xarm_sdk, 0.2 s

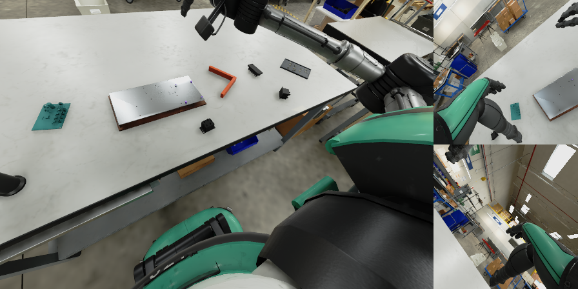R 658 -202 284, 84 18 -50, 41 39 82, 96, tips 15 -12 123, 21 106 124, 4 106 125, -13 107 122, -28 104 102. L 549 85 340, 0 0 -100, -100 0 0, 96, tips 15 12 123, 21 -106 124, 4 -106 125, -13 -107 122, -28 -104 102. Base. Head -30 47. Camera 176 -40 403, 38 -34 -86, -49 -86 13
right.set_servo_cartesian([657.8, -202.4, 283.8, 121.5, 14.7, 110.8])
right.set_gripper_position(850)
right.move_thumb(15.1, -12.0, 123.1)
right.move_index(21.1, 105.7, 124.2)
right.move_middle(4.0, 106.2, 125.3)
right.move_ring(-12.5, 106.7, 121.6)
right.move_little(-28.1, 104.4, 102.2)
left.set_servo_cartesian([549.0, 85.2, 339.7, 180.0, 0.0, -90.0])
left.set_gripper_position(850)
left.move_thumb(15.0, 12.0, 123.1)
left.move_index(21.1, -105.7, 124.2)
left.move_middle(4.0, -106.2, 125.3)
left.move_ring(-12.6, -106.9, 121.5)
left.move_little(-28.1, -104.4, 102.2)
base.move(0.0, 0.0, 0.0)
head.move(-30.3, 47.2)

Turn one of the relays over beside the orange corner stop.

right.set_servo_cartesian([661.1, -188.1, 265.6, 125.1, -0.2, 109.8])
right.move_thumb(14.9, -11.9, 123.1)
right.move_middle(3.9, 106.2, 125.3)
right.move_ring(-12.6, 106.7, 121.6)
right.move_little(-28.2, 104.3, 102.2)
left.set_servo_cartesian([548.9, 85.1, 340.2, 180.0, 0.0, -90.1])
base.move(0.1, 0.0, 0.0)
